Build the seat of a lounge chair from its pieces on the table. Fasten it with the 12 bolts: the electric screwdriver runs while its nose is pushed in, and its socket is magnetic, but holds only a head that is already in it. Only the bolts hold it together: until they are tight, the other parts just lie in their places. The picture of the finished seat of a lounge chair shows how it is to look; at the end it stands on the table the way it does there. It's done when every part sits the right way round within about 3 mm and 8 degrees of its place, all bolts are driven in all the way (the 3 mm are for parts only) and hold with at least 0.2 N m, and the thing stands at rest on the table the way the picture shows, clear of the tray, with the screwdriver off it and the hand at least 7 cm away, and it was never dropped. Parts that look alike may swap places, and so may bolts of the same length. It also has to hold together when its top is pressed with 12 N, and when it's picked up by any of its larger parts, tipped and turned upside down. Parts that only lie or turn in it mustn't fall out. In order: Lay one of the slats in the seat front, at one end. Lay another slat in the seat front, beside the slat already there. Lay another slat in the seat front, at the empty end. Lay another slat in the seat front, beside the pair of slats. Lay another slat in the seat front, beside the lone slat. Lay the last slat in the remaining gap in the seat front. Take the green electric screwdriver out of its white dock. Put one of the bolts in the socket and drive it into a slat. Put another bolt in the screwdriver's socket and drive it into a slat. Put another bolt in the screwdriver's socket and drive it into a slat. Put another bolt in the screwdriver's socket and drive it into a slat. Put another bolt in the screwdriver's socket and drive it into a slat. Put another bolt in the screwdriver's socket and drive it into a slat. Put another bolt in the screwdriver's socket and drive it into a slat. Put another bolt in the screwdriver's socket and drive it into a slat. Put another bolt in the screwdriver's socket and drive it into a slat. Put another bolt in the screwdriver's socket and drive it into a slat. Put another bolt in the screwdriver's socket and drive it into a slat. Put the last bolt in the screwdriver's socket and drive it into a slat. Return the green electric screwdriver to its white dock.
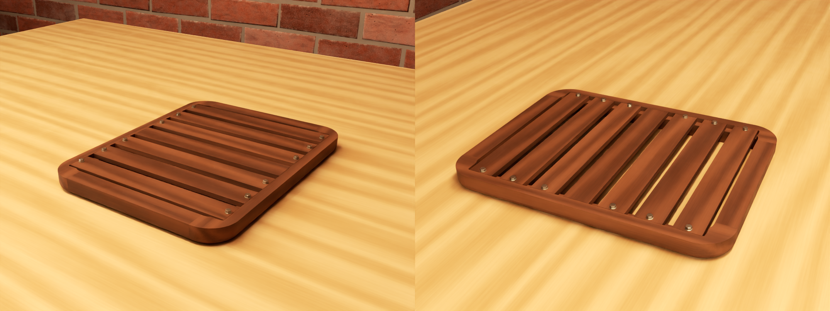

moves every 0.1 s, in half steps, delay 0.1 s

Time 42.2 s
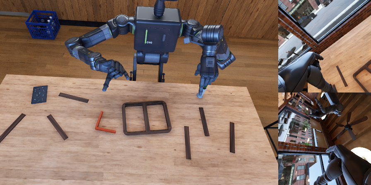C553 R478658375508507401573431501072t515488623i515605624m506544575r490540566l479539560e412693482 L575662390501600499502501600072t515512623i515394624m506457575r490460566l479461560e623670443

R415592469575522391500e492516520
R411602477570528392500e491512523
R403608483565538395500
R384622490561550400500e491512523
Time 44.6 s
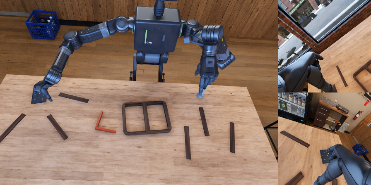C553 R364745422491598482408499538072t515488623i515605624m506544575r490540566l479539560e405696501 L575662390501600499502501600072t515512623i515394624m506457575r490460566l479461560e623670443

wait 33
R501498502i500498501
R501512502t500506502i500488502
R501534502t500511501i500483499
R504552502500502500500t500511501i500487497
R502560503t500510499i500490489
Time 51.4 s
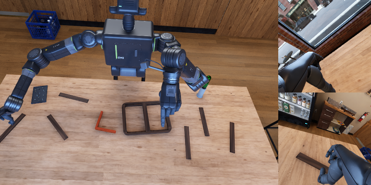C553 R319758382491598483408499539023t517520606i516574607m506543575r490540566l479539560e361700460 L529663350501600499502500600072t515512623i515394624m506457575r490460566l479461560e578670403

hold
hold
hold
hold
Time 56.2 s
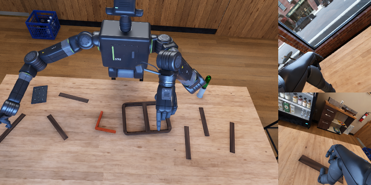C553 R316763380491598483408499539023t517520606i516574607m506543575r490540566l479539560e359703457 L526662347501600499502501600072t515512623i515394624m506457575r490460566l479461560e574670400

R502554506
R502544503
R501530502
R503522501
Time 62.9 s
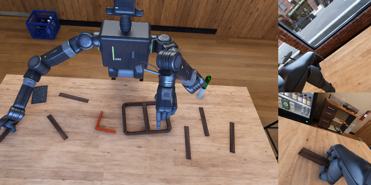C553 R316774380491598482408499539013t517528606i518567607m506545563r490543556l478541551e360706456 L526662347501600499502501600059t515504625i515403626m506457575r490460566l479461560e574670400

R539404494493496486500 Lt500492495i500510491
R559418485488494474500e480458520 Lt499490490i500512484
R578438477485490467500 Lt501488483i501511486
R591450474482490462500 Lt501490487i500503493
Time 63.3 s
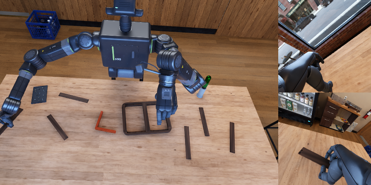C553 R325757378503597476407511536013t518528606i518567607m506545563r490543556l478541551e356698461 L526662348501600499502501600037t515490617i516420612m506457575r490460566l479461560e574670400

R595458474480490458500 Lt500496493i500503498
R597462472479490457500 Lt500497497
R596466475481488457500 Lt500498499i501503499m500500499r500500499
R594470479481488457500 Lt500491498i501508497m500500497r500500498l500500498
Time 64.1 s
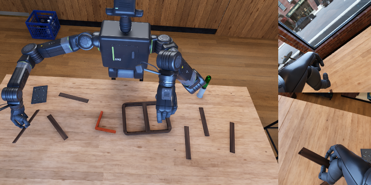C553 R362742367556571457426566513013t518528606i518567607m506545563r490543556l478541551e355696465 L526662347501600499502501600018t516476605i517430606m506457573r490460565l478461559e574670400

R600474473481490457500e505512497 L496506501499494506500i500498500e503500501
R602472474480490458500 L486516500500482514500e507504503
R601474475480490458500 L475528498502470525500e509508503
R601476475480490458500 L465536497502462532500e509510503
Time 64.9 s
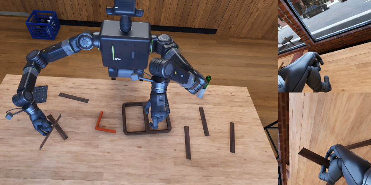C553 R402731356588516455474595483013t518528606i518567607m506545563r490543556l478541551e360709461 L514672345472596496467494594025t516481606i517426607m506457574r490460566l478461560e577673401

R601470475480490458500 L458548499502454537500
R602472474480490458500 L458550499502454537500
R604474473480490458500 L456548498501454538500
R606470471480490458500 L456548498502454539500
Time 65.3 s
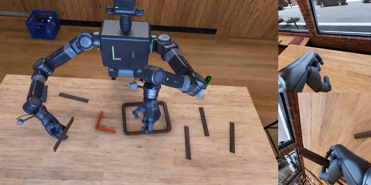C553 R421724351591485461502595469013t518528606i518567607m506545563r490543556l478541551e369722455 L504681344452586485442481579025t516481606i517426607m506457574r490460566l478461560e575680400

R608468472480490458500 L451552498502454539500
R611470473480490458500 L447560499501456538500e467554493
R609472474481490460500 L440568496501462531500
R608474475481490460500 L437574491501472523500
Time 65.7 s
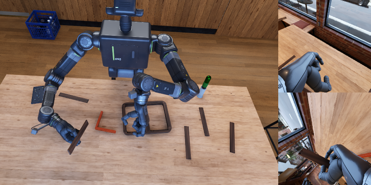C553 R442718345585455472531585457013t518528606i518567607m506545563r490543556l478541551e385735446 L494692342438572469428463559025t516481606i517426607m506457574r490460566l478461560e568690398

R608472475480490458500 L445566488500484514500
R607472473480490458500 L463550491
R606470471481490460500 L482528495
R608468472481490460500 L492514498500500500500
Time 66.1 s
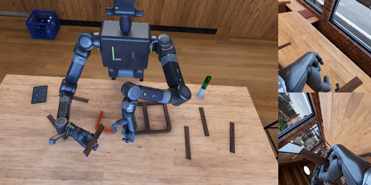C553 R461713340570430486556566450013t518528606i518567607m506545563r490543556l478541551e409743436 L484704339436567463426457551025t516481606i517426607m506457574r490460566l478461560e562697398

R597470477483492463500 L497506499
R576478481486494471500 L500504500
R546488489492496484500
hold
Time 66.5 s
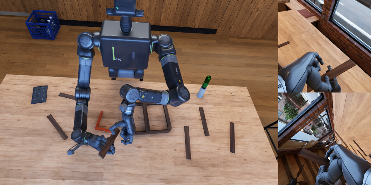C553 R478708335553415498572546447013t518528606i518567607m506545563r490543556l478541551e428742428 L483705338436567463426457551025t516481606i517426607m506457574r490460566l478461560e561698398

hold
hold
R499498503
hold
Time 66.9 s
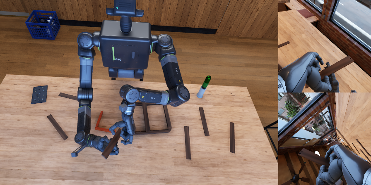C553 R479707335552414499573545448013t518528606i518567607m506545563r490543556l478541551e428742428 L483705339436567463426457551025t516481606i517426607m506457574r490460566l478461560e561698398

hold
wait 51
L498502501498498501500
L488516493493496504500
L478532488488494508500
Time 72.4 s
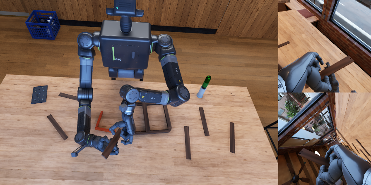C553 R479707335552414499573545448013t518528606i518567607m506545563r490543556l478541551e428742428 L483706338436567463426457551025t516481606i517426607m506457574r490460566l478461560e561698398

L478532488490494507500
L483522497e492510503
R501496502499500498500 L490510499
L494504502
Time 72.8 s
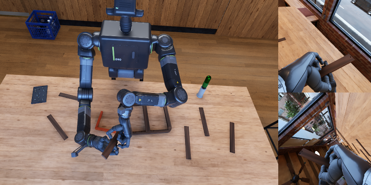C553 R479707335552414499573545448013t518528606i518567607m506545563r490543556l478541551e428741428 L479711336435562457425457551025t516481606i517426607m506457574r490460566l478461560e559702399

L498502501
hold
Lt500498500i500503500
Lt501496500i501505500
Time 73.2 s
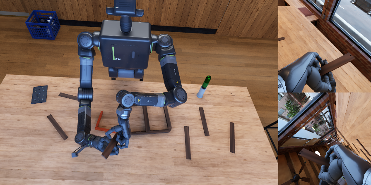C553 R479707335551414499573544447013t518528606i518567607m506545563r490543556l478541551e429741428 L478712336435562457426457551025t516481606i517426607m506457574r490460566l478461560e559702399

Lt501496500
Li500502500
hold
Li500502500r500500499l500500499
Lt500498499i501504499m500500497r500500497l501500497
Lt500495499i501506498
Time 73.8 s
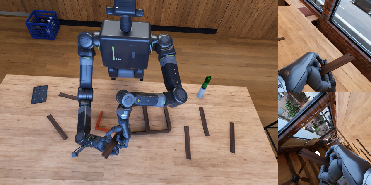C553 R479707335551414499573544447013t518528606i518567607m506545563r490543556l478541551e429741428 L478712336435562457426457551018t517476606i517432607m506457574r490460566l478461559e559702399

Lt501494499i501506498m500500497r500500497l501500497
Li501505499m500500497r500500497
Lt501495499i501505499m500500497r500500497l501500498
Lt500494499m500500497r500500497l500500498
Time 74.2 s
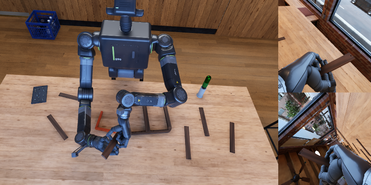C553 R479707335551414499573544447013t518528606i518567607m506545563r490543556l478541551e429741428 L478712336435562457425457551014t517474606i518435607m506457570r490460562l479461556e559702399

Lt500494498i500506498m500500497r500500497l500500498
Lm500500497l500500498
Lm500500497r500499498l500499498
Lm500500497
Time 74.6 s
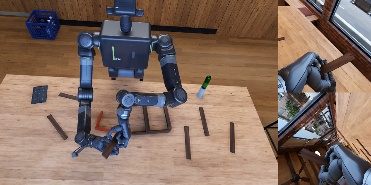C553 R479707335551414499573544447013t518528606i518567607m506545563r490543556l478541551e429741428 L478712336435562457426457551013t517473606i517435607m506456566r490461559l479460553e559702399

Li501507498m500499498r500499498l500499499
Lr499499499l500499499
Lm500499499l500499499
Lr500498499
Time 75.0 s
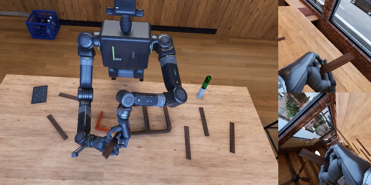C553 R479707335551414499573544447013t518528606i518567607m506545563r490543556l478541551e429741428 L478712336435562457425457551013t517473606i517435608m506455563r490458556l478459551e559702399

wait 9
R499498503t500505498i500495498
Rt500502499i500498499
Rt500499500i500501500
Rt500498500
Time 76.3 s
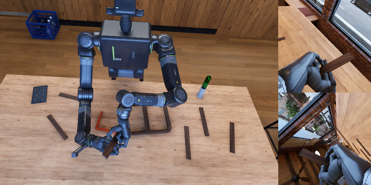C553 R479707335551414499573544447013t518528606i517567607m506545563r490543556l478541551e429741428 L478712336435562457425457551013t517473606i517435608m506455563r490458556l478459551e559702399

Rt500497500i500502500
Rt500497500i500503500
Rt499494500i499505500m500500501r500500501l500500501
Rt499494500i499505500m500499505r500498503l500499503
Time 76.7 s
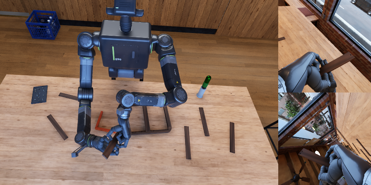C553 R479707335551414499573544447018t518525606i518570607m506545563r490543556l478541551e429741428 L478712336435562457425457551013t517473606i517434608m506455563r490458556l478459551e559702399

Rm500500506r500497504
Rm500500506r500497505l501498505
Rm500500506r500499506l500500503
R493508500m500499505r500501504l500500503
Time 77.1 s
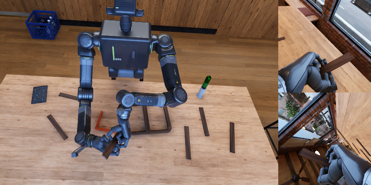C553 R479707335551414499573544447025t517520606i517574607m506544570r490540562l479540556e429741428 L478712336435562457425457551013t517473606i517434608m506455563r490458556l478459551e559702399

R483520499r500501503l500500502
R473532496
R469538496m500500501l500500501
R471534495l500500501
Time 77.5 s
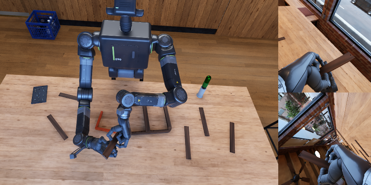C553 R475713334551414499573544447024t517520606i517575607m506543574r490540565l478540558e428741427 L478712336435562457425457551013t517473606i517434608m506455563r490458556l478459551e559702399

R476526496l501499501
R486512497
hold
R499498503
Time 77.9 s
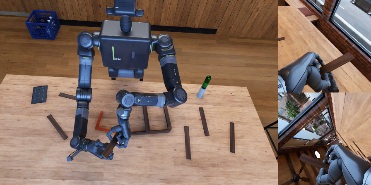C553 R471717333551414499573544448024t517520606i517575607m506543574r490540566l479539559e427740426 L478712336435562457425457551013t517473606i517434608m506455563r490458556l478459551e559702399

hold
hold
hold
Lt499495498
hold
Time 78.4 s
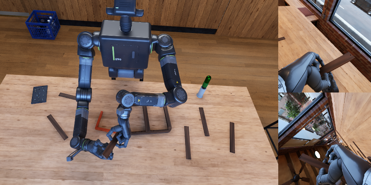C553 R471717333551414499573544447024t517520606i517575607m506543574r490540566l479539559e427740426 L478712336435562457426457551013t517473606i517434608m506455563r490458556l478459551e559702399

hold
hold
Lt501495498
hold
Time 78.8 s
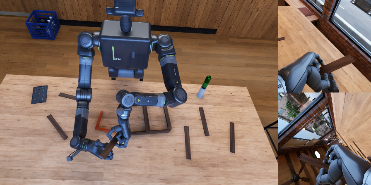C553 R471717333551414499573544447024t517520606i517575607m506543574r490540566l479539559e427740426 L478712336435562457425457551013t516473607i518435607m506455563r490458556l478459551e559702399

hold
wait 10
Lt501495497
L503500508498504501500
L506508520494516499500
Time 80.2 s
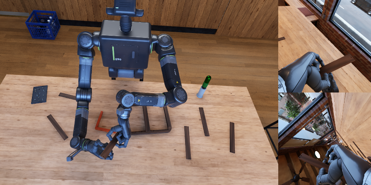C553 R471717333551414499573544447024t517520606i517575607m506543574r490540566l479539559e427740426 L478712336435562457426457551013t517473607i518435607m506455563r490458556l478459551e559702399

L511518536491532494500
L516526547486546490500
L517528551483552489500
L518532553483556489500e582514537
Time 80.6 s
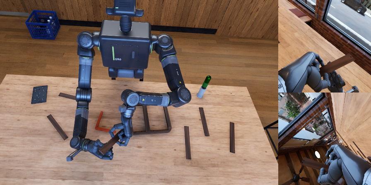C553 R471717333551414499573544448024t517520606i517575607m506543574r490540566l479539559e427740426 L480716343429562468438464570013t517473607i518435607m506455563r490458556l478459551e571707404

L515532552483556489500
L514534551483556489500
L511536553483558489500
L511534553485558491500i501505498
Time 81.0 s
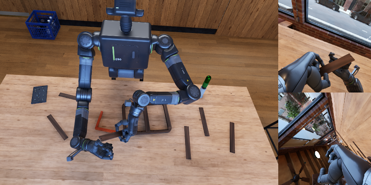C553 R471717333551414499573544447024t517520606i517575607m506543574r490540566l479539559e427740426 L483723355425566489466477591013t517473607i518435607m506455563r490458556l478459551e585708412

L509532554485556491500e552488533
L508534552483556489500
L508534552483556489500
L510536551483556489500
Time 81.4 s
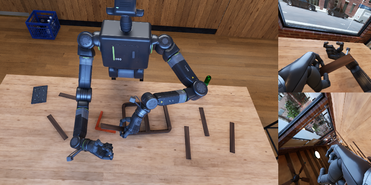C553 R471717333551414499573544447024t517520606i517575607m506543574r490540566l479539559e427740426 L485731366430570510503489599013t517473607i518435607m506455563r490458556l478459551e594706417

L511534550483556489500
L511534550483556489500
L511534553483558489500
L509534554483558489500
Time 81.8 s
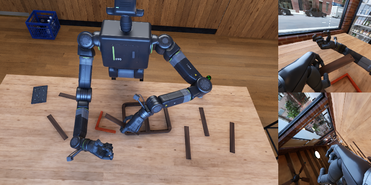C553 R471717333551414499573544448024t517520606i517575607m506543574r490540566l479539559e427740426 L488739377442577526539498592013t517473607i518435607m506455563r490458556l478459551e599703420

L507534555482556488500t500494496i501505499
L507536555482556488500
L507536555483556489500
L507534555483558489500
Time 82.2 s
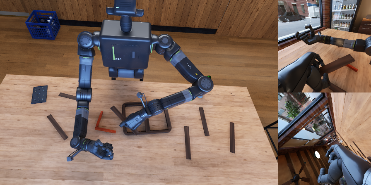C553 R471717333551414499573544447024t517520606i517575607m506543574r490540566l479539559e427740426 L491746388460584535570504571013t517472607i518435608m506455563r490458556l478459551e599703420

L510534558483558489500t500495497
L510534558483556489500e489504490
L510540558483556489500
L513548556482556488500
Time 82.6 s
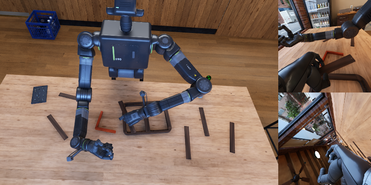C553 R471717333551414499573544447024t517520606i517575607m506543574r490540566l479539559e427740426 L495754400480591537592504539013t517472607i518435608m506455563r490458556l478459551e597705419

L513552549486550490500
L509548532491530494500
L504536514496512498500
L501522504
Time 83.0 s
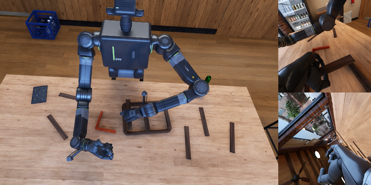C553 R471717333551414499573544447024t517520606i517575607m506543574r490540566l479539559e427740426 L498764407495594533599501512013t517472607i518435608m506455563r490458556l478459551e595708418

L497510502
L495506503
hold
L498500504500502500500
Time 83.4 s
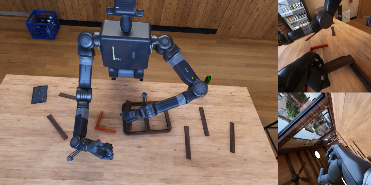C553 R471717333551414499573544447024t517520606i517575607m506543574r490540566l479539559e427740426 L498767407495594533599501512013t517472607i518435608m506455563r490458556l478459551e594709419

L499498503
hold
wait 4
Lt501495497
hold
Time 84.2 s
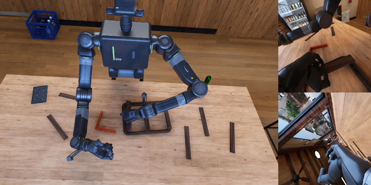C553 R471717333551414499573544447024t517520606i517575607m506543574r490540566l479539559e427740426 L498767408495594533599501511013t517472607i518435608m506455563r490458556l478459551e594709418

hold
hold
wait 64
L498502501499498498500
L497518502492496498500
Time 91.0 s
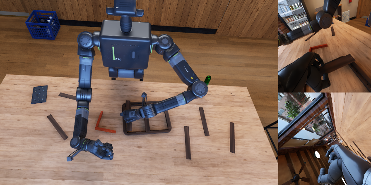C553 R471717333551414499573544447024t517520606i517575607m506543574r490540566l479539559e427740426 L498767408495594533599501511013t517472607i518435608m506455563r490458556l478459551e594709418

L495532503486494497500
L498532504488494496500
L498520501
L498512501
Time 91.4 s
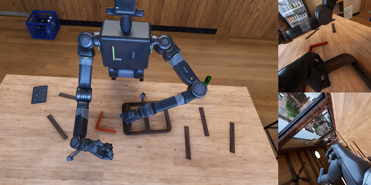C553 R471717333551414499573544447024t517520606i517575607m506543574r490540566l479539559e427740426 L497772407496596527599500514013t517472607i518435608m506455563r490458556l478459551e594711419

L498508501498500501500
L500504500
Lt501496498i500504499
Lt500499499i500502499
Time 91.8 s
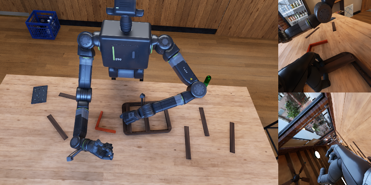C553 R471717333551414499573544448024t517520606i517575607m506543574r490540566l479539559e427740426 L497774407496597526599500514013t517472607i518435608m506455563r490458556l478459551e594712420

Lt500501500i500499500
Lt499502500
Li500499500
L501498502
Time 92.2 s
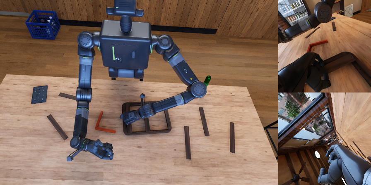C553 R471717333551414499573544447024t517520606i517575607m506543574r490540566l479539559e427740426 L497774407496597526599500514015t517474607i518434608m506455563r490458556l478459551e594712420

L504498502
Li500499500m500500501r500500501
Ll500500501
L494498502m500501504r500501503l500501503
